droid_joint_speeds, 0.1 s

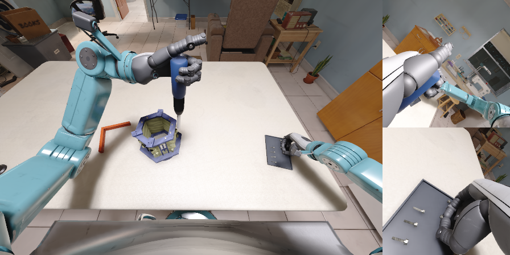R joints -18 64 4 120 31 -50 59, 418 -407 -3, 5 15 -99, 95 -32 0, 0, tips 18 40 105, 19 53 107, 7 44 70. L joints 54 23 -27 113 114 -68 54, 366 -3 379, -78 -63 -1, -63 77 7, 0, tips 67 -94 80, 22 -49 82, 5 -44 79. Torso joints 242. Base. Head 0 55. Camera 167 0 525, 57 0 -82, 0 -100 0

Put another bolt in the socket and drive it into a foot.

[0.00, 0.00, 0.00, 0.00, 0.00, 0.00, 0.00, 1.00, 0.000, 0.000, 0.000, 0.000, 0.000, 0.000, 0.000, 0.001, -0.012, 0.00, 0.00, 0.00, 0.00, 0.00, 0.00, 0.00, 1.00, 0.000, 0.000, 0.000, 0.000, 0.000, 0.000, 0.000, 0.000, 0.000, 0.000, 0.000, 0.000, 0.00, 0.00, 0.00]
